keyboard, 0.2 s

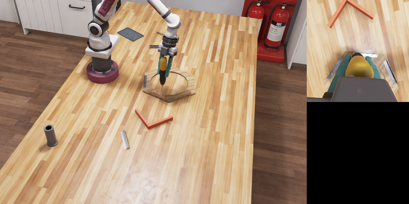R 65 947 1273, -16 95 -25, -84 0 54, 31. Camera 1107, 1 66 75, 100 -2 0

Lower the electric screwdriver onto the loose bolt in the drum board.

> f4 x31
